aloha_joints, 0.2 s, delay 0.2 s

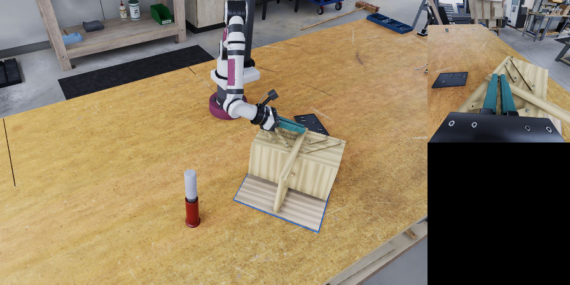R joints 30 38 111 51 85 9, 431 7 189, 43 82 -39, 88 -47 -2, 6. Camera 1007 -669 880, -64 38 -67, 50 86 1
[0.529, 0.662, 1.942, 0.891, 1.486, 0.159, 0.08]

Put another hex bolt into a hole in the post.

[0.530, 0.667, 1.945, 0.893, 1.488, 0.152, 0.00]
